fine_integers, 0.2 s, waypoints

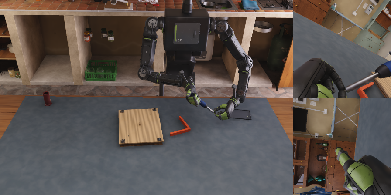R 554 51 258, 71 62 34, 70 -58 -41, 0, tips 65 95 80, 23 40 64, 5 41 70, -11 39 71, -29 44 70. L 477 155 81, 7 -94 -33, -100 -7 -1, 0, tips 17 -39 106, 19 -52 108, 6 -43 71, -10 -40 64, -21 -39 57. Base. Camera 1916 -252 1201, -82 0 -57, 0 100 1
55394,5092,25807,-14044,-1877,-16926,0,6485,9523,8005,2276,4024,6429,493,4117,6989,-1142,3902,7130,-2890,4411,7020,47692,15452,8150,15071,-14216,10788,0,1741,-3922,10630,1899,-5235,10807,638,-4307,7108,-1024,-4029,6351,-2149,-3909,5748,0,0,0

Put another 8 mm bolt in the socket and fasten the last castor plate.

55422,5091,25836,-14076,-1836,-16906,0,6439,9541,7930,2266,4127,6059,496,4283,6573,-1156,3976,6647,-2894,4391,6882,47592,15436,8244,15021,-14158,10837,0,1770,-4025,10595,1905,-5111,10783,630,-4315,7129,-1032,-4041,6354,-2112,-3904,5756,-9,-2,0
